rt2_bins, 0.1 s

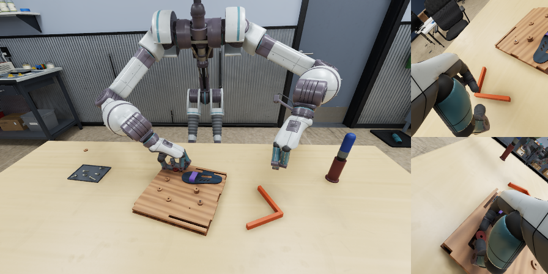R 647 -66 21, 0 0 -100, 0 100 0, 9, tips 24 38 133, 26 79 135, 9 55 81. L 722 331 134, -1 0 -100, -87 50 1, 16, tips 24 -33 133, 26 -84 135, 9 -54 93. Base. Camera 1233 127 550, -85 -9 -52, -8 100 -3

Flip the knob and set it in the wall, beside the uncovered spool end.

0 128 128 128 128 128 128 219 128 126 128 128 130 128 128 129 130 128 128 128 128 128 128 222 128 128 128 128 128 128 128 128 128 128 128 128
